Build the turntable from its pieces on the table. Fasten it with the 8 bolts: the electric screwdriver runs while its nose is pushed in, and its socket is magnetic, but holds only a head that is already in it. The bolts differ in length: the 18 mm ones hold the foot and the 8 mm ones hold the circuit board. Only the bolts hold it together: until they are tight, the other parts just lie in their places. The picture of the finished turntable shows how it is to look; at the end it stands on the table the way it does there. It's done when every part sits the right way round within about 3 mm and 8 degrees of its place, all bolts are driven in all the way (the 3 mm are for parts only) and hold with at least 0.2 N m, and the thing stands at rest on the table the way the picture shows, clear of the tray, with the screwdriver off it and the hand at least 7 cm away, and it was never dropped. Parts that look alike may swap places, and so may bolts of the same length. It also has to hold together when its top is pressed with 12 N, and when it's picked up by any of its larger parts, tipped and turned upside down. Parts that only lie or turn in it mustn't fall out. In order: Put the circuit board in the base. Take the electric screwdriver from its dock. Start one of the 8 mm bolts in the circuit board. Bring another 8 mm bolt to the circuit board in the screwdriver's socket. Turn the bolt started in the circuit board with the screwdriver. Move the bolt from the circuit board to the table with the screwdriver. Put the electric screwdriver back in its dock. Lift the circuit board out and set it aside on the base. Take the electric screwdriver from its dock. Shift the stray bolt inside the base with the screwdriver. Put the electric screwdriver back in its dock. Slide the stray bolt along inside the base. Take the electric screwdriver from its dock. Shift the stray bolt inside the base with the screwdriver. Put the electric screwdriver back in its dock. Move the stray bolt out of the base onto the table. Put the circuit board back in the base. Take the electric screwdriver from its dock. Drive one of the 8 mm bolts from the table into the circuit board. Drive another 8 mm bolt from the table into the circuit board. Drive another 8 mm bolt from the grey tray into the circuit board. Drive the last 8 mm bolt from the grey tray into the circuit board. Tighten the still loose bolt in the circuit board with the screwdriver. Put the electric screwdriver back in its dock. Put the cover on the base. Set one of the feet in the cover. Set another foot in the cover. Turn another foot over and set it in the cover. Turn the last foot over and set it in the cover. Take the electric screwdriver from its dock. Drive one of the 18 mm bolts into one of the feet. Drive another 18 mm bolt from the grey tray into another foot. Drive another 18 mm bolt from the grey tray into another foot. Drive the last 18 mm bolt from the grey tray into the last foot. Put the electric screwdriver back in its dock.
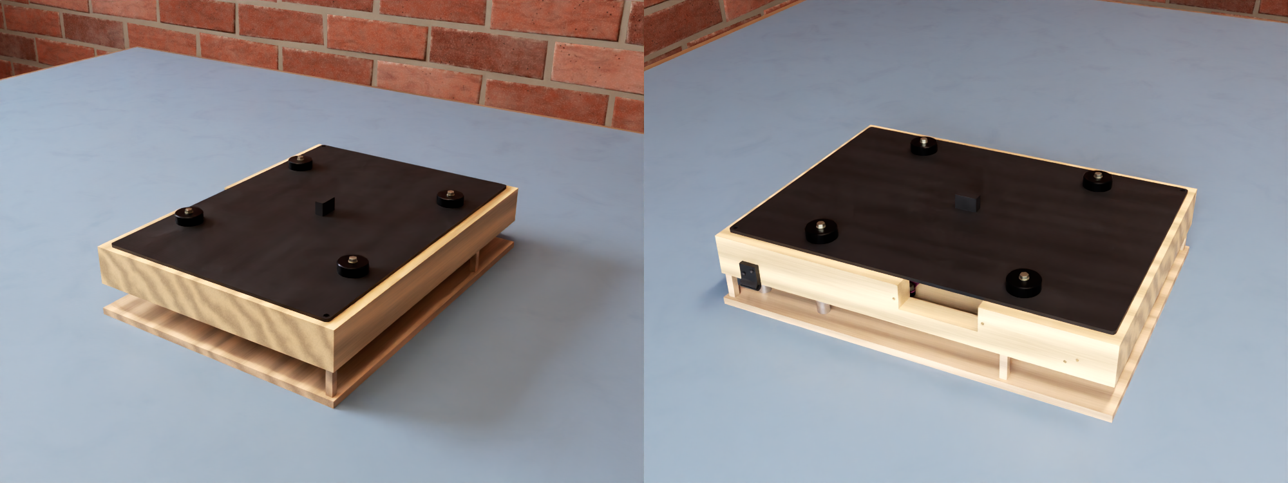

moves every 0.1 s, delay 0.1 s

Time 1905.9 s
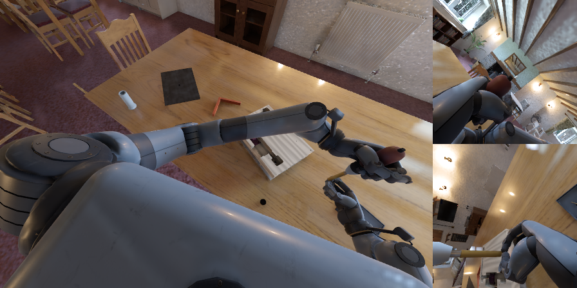C562 R593625282440497580567551553000t517538607i524550609m506544571r487541563e577577154 L594579266509497400400502491000t538442605i524464571m506465570r488469565e477597306 E521562

R500504500m500500502
R499506499 Lm500492488
R500508499i500501500
R501509498
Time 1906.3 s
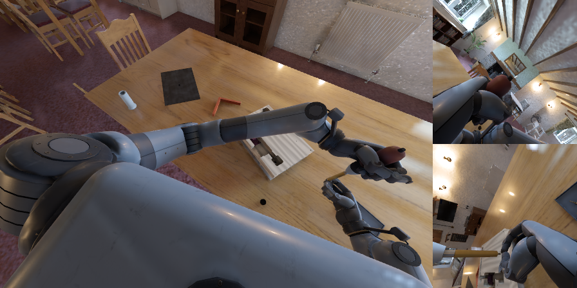C562 R593628282440497580567551553000t518538607i524549609m506544572r487541564e576579155 L594579266509497400400502491000t538442605i524464571m506465570r488469565e477597306 E521562

R502507496
R504505494
R503502495
hold
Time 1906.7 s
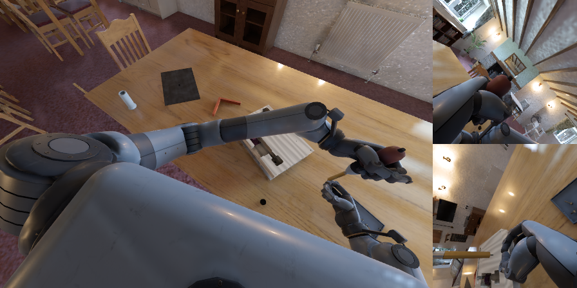C562 R595630280440496580567551553000t518538607i524550609m506544573r487541564e573581155 L594579266509497400400502491000t538442605i524464571m506465570r488469565e477597306 E521562

hold
Lm500492487
hold
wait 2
Lr499490490
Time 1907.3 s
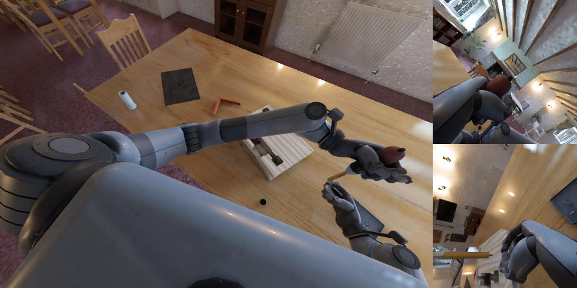C562 R595630280440497580567551553000t518538607i524550609m506544573r487541564e573581155 L594579266509497400400502491000t538442605i524464571m506465570r488469566e477597306 E521562

hold
hold
Lr499490489
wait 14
Lr499490488
hold
hold
hold
hold
hold
hold
hold
hold
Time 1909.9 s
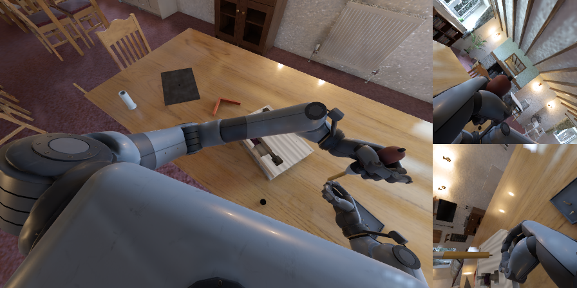C562 R595630280440497580567551553000t518538607i524550609m506544573r487541564e573581155 L594579266509497400400502491000t538442605i524464571m506465570r488469565e477597306 E521562

hold
hold
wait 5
Lr499490489
hold
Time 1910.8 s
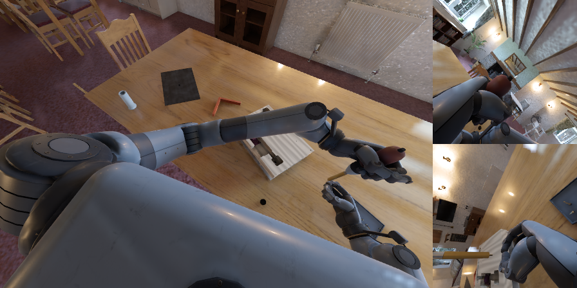C562 R595630280440497580567551553000t518538607i524550609m506544573r487541564e573581155 L594579266509497400400502491000t538442605i524464571m506465570r488469565e477597306 E521562

hold
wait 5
L499499501
L495500504
L490502510
